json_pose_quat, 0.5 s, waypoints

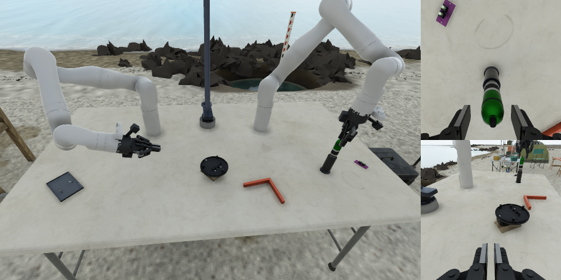R 408 -261 170, -24 88 -41, 97 26 0, 8. L 441 554 204, -3 -4 -100, 87 -48 0, 52. Camera 1085 -98 741, -78 9 -62, 9 100 2
{"right": {"position": [0.408, -0.261, 0.170], "rotation": [0.433, -0.510, -0.666, -0.332], "gripper": 0.008}, "left": {"position": [0.441, 0.554, 0.204], "rotation": [0.013, 0.861, 0.508, -0.022], "gripper": 0.052}}

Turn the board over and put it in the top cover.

{"right": {"rotation": [0.434, -0.510, -0.665, -0.331], "gripper": 0.009}, "left": {"position": [0.435, 0.603, 0.263], "rotation": [0.008, 0.742, 0.670, -0.020]}}
